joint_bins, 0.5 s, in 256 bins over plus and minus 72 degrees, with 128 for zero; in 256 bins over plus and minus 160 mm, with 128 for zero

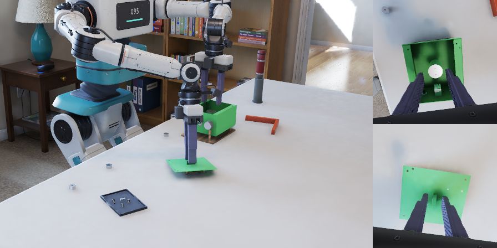R joints 83 40 -98 75 -102 75 -5, 577 -296 36, 12 -12 -99, 68 -71 17, 30. L joints 94 12 -97 83 -86 84 -20, 479 13 126, 0 -1 -100, 100 0 0, 48. Torso joints 331. Camera 1226 -1449 615, -47 81 -34, 86 51 3

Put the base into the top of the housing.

127 128 128 127 128 127 128 59 134 153 128 161 130 129 136 67 126
